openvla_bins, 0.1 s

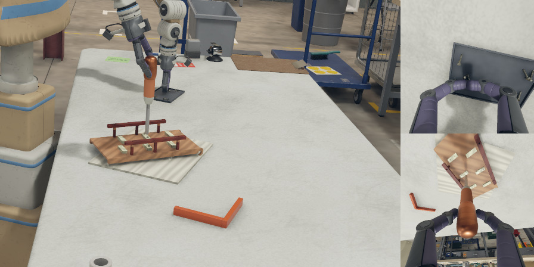R -135 -170 1762, 31 89 33, 13 -38 92, 29, tips 0 -24 145, 0 22 146. L -127 -154 2417, -8 90 43, -9 42 -90, 0, tips 0 6 126, 0 -7 129. Base. Camera 739, 9 -93 -36

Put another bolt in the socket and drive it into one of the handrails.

128 128 128 128 128 128 29 128 128 128 128 128 128 128 127 128 128 128 128 1 128 128 128 128 128 128 128 128 128
